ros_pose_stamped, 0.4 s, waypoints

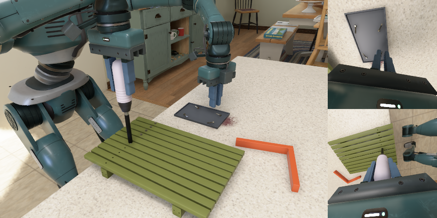R 424 -125 187, 1 0 -100, -100 0 -1, 33. L 516 167 42, 0 0 -100, 34 94 0, 10. Base. Camera 780 -465 394, -52 71 -48, 82 57 -4
right_pose: {position: {x: 0.4242, y: -0.1247, z: 0.1867}, orientation: {x: -0.708, y: 0.706, z: 0.000, w: 0.004}}
right_gripper: {position: 0.0332}
left_pose: {position: {x: 0.5162, y: 0.1669, z: 0.0422}, orientation: {x: -0.174, y: -0.985, z: 0.001, w: 0.001}}
left_gripper: {position: 0.0100}
base: {forward: 0.0000, left: 0.0000, turn_left: 0.000}

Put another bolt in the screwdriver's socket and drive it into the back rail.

right_pose: {position: {x: 0.4252, y: -0.1246, z: 0.1825}, orientation: {x: -0.708, y: 0.706, z: -0.001, w: 0.003}}
right_gripper: {position: 0.0000}
left_pose: {position: {x: 0.5165, y: 0.1668, z: 0.0419}, orientation: {x: -0.174, y: -0.985, z: 0.001, w: 0.002}}
